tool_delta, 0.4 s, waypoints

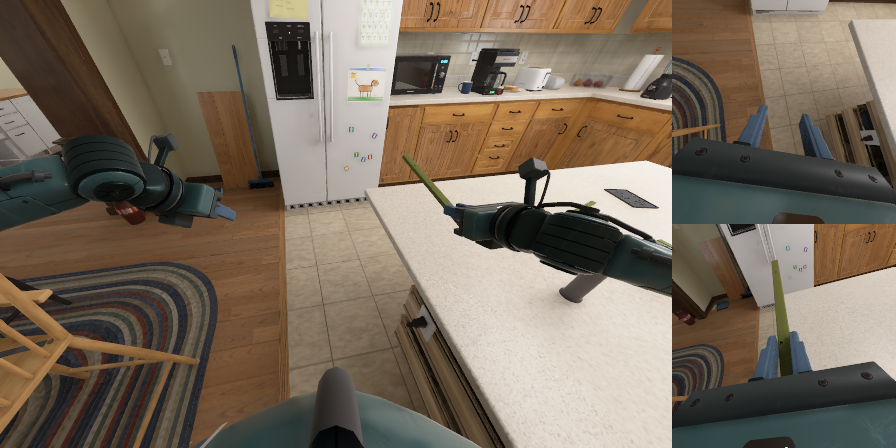R 247 269 380, -15 41 90, 99 -1 17, 17. L -247 277 377, 11 77 63, 98 0 -17, 45. Base. Head 0 39. Camera 536, 0 63 78, 100 0 0

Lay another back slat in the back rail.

R500500499500500500491 L500500499 B382461546
